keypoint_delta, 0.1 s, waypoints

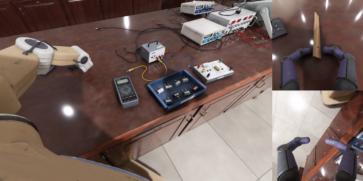R 505 288 90, 0 100 0, -79 0 61, 39, tips 0 -28 130, 0 27 131. L -407 519 666, -57 50 65, 75 0 66, 28, tips 0 22 130, 0 -23 130. Base. Head 28 50. Camera 524, 0 77 64, 100 0 0

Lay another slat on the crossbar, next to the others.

R500500500504500497497500503t500500500i500500500 L501500501492500494504500502t500498500i500505500 B500500500 E499500
